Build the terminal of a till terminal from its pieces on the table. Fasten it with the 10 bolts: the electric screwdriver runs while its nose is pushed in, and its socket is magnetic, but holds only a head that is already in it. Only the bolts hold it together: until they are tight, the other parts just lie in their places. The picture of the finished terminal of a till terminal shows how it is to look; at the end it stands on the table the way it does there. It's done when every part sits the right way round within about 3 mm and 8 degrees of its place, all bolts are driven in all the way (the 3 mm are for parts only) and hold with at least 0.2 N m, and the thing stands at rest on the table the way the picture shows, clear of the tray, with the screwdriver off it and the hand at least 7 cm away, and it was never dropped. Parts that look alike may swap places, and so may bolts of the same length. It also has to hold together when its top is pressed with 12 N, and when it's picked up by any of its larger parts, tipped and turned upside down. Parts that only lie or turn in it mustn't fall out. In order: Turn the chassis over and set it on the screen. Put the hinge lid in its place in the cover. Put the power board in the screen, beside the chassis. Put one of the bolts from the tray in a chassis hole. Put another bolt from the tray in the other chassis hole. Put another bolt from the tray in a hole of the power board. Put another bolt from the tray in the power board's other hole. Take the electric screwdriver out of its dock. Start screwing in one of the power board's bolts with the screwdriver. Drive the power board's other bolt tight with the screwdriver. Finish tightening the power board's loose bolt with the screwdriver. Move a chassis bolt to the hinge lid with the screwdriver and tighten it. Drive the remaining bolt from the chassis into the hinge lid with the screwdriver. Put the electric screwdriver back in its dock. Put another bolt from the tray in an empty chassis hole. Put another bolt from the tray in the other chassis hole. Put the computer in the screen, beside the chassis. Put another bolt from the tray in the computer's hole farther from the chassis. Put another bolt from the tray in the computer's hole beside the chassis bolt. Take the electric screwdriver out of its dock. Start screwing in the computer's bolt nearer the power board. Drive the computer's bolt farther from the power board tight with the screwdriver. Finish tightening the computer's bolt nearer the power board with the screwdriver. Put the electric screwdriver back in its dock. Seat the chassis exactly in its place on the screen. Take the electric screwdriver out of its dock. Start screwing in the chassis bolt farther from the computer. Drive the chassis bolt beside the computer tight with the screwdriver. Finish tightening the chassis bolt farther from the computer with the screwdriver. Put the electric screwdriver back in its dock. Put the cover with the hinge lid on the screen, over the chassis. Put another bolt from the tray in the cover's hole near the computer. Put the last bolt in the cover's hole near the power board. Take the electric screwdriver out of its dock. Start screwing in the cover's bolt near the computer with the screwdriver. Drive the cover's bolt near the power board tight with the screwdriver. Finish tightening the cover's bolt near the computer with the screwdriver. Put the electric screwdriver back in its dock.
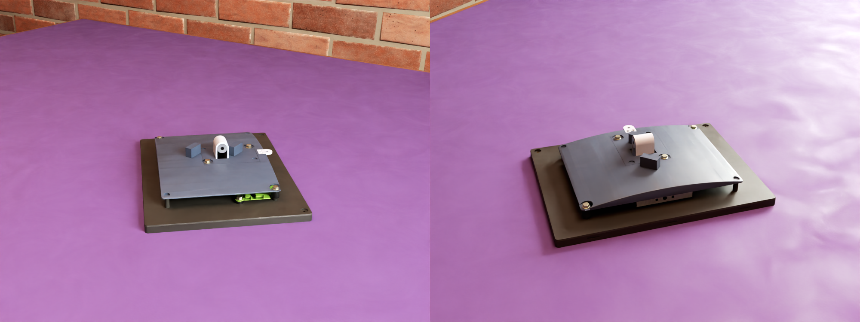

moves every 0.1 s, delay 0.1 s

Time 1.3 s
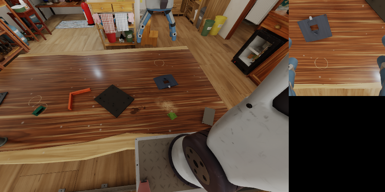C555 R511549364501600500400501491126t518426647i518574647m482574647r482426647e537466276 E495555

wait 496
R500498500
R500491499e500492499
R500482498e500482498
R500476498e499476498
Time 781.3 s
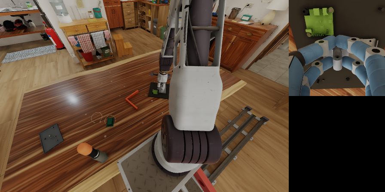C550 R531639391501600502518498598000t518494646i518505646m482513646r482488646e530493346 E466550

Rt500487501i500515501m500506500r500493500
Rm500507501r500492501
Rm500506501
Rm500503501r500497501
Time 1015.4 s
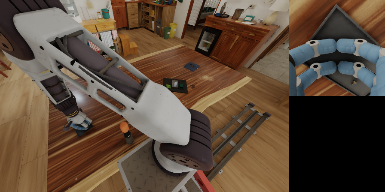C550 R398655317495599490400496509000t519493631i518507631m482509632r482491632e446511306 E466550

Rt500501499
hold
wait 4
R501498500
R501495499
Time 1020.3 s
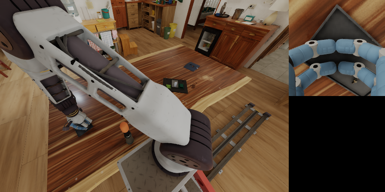C550 R398655317496599490400496509000t519492630i518506630m482509631r482491631e446511306 E466550

hold
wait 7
Ri500499499m500496498
Rt500499500i500501499m500498498r500502498
Rt500497500i500504500m500501499r500498499
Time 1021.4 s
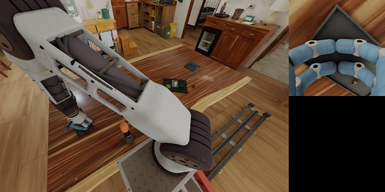C550 R398655317496599490400496509000t519492630i518506630m482509631r482491631e446511306 E466550

Rt500496501i500506501m500503500r500497500
Rr500496500
Rt500498501
Rr500499500
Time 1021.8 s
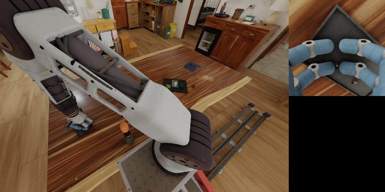C550 R398655317496599490400496509008t519488631i518512630m482512631r482488630e446511306 E466550

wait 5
R500499500
R500497499
R500494499
R500492499
R500491500e501492498
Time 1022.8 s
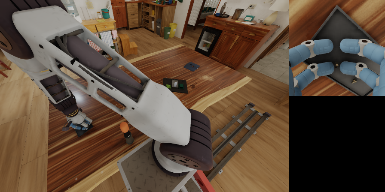C550 R398653316496599490400496509008t519488631i518512631m482512631r482488630e447510305 E466550

R500491500
R500491500
R499496502
hold
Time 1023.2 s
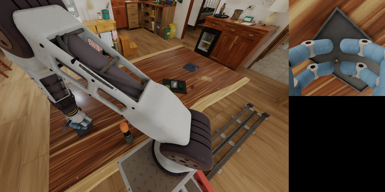C550 R398652317496599490400497509008t519488631i518512631m482512631r482488630e447510306 E466550

hold
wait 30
R500499500
R500498500
R500498500500502499500
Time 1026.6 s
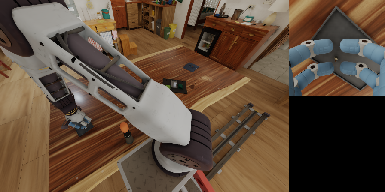C550 R397652317496599490400496509008t519488631i518512631m482512631r482488630e447509305 E466550

R500499500499506499500
R499500500498508498500
R499500500498509498500
R498500500499507498500
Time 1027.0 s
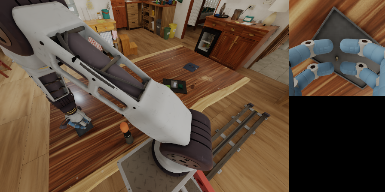C550 R397651317496599489401498516008t519488631i518512630m482512631r482488630e447509306 E466550

R499500500499504499500
R500501500
hold
hold
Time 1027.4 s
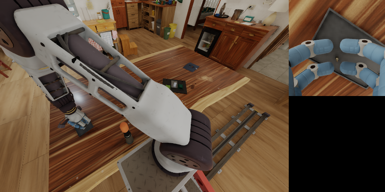C550 R397651317497599488403500522008t519488631i518512631m482512631r482488630e447510306 E466550

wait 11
R500500500500501501500
R500499501500501502500
hold
hold
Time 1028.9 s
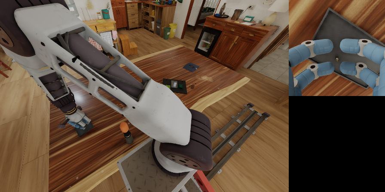C550 R397651318496599488403498523008t519488631i518512631m482512631r482488630e448509306 E466550

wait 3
R500501499
R500503499
R500506500
R500508501
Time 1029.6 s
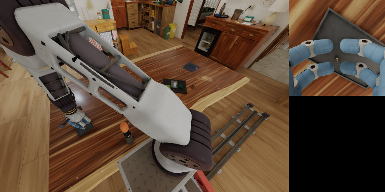C550 R397652317496599488403498523008t519488631i518512631m482512631r482488630e447510306 E466550

R500509501
R500509500e500509501
R500508500
R501506499
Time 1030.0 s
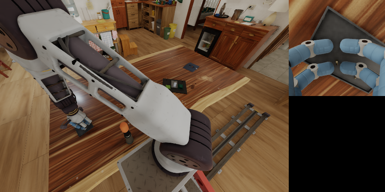C550 R397653317495599488403498523008t519488631i518512631m482512631r482488630e446511307 E466550

hold
hold
hold
hold
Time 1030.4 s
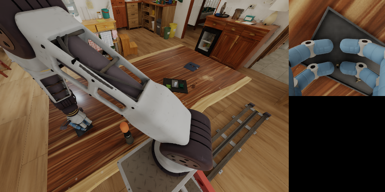C550 R398654316495599488403498523008t519488631i518512631m482512631r482488630e446511306 E466550

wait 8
R499500500
hold
hold
hold
hold
hold
R500501500
R500502500
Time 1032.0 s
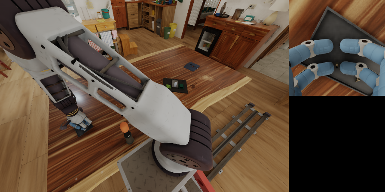C550 R398654316495599488403498523008t519488631i518512631m482512631r482488630e446511306 E466550

hold
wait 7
R500501500
R500502500
hold
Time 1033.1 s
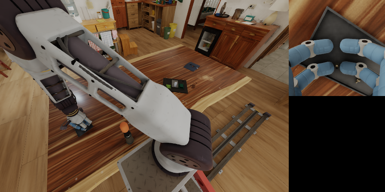C550 R398655316495599488403498523008t519488631i518512631m482512631r482488630e446512306 E466550

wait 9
Rt500501500i500499500m500499500
Rt500505500i500496500m500496500r500504500
Ri500495500m500495500r500505500
Rt500505500i500495500m500495500
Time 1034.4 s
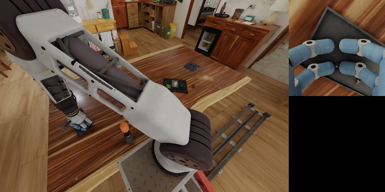C550 R398655316495599488403498523002t519492631i518509631m482509631r482490630e446512306 E466550

Rt500504500i500495500m500495500r500505500
Rt500500499i500498499m500497498r500503499
Rt500500498i500498498m500496497r500504498
hold
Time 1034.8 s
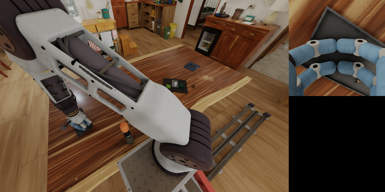C550 R398655316495599488403498523000t519493631i518507630m482508631r482491631e446512306 E466550

hold
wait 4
R500499500
R501497500
R501494500
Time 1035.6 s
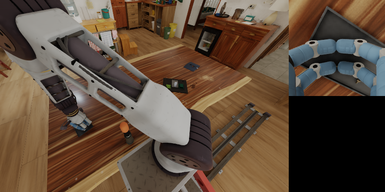C550 R398654316495599488403498523000t519493630i518507630m482508631r482491631e446511306 E466550

R500494500
R499495500
hold
hold
